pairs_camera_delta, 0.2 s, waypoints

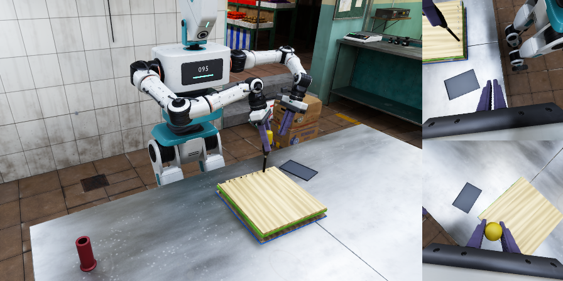R 237 21 1276, 29 90 33, -40 43 -81, 37. L 341 -40 1493, -30 91 29, -51 -41 75, 6. Base. Camera 1555, 2 -88 -47

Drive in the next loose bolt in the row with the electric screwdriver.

R: position x=-5 y=-18 z=-10 rotation rx=-0.4 ry=+0.2 rz=-0.5 grip=-11 | L: position x=+0 y=+0 z=+0 rotation rx=+0.2 ry=-0.5 rz=+0.3 grip=+2 | base forward=+0 left=+0 turn_left=+0.0
